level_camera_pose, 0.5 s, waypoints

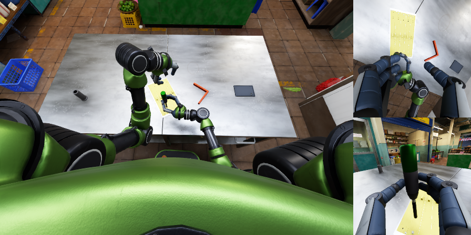R -66 653 368, -72 -1 69, 69 -4 72, 23, tips 0 -21 145, 12 19 146, -12 19 146. L -49 477 393, 9 95 30, 87 -22 43, 49, tips 0 34 145, 12 -33 147, -12 -32 146. Base. Camera 1577, 0 93 36, 100 0 0
R484663342428499569569496572023t500500500i500500500m500500500 L488619348509595530587478543049t500500500i500500500m500500500 B500500500

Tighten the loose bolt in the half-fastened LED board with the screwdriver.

R487669337427498568568501573008t500521492i500483493m500484494 L489619348510595530588478543050i500499500
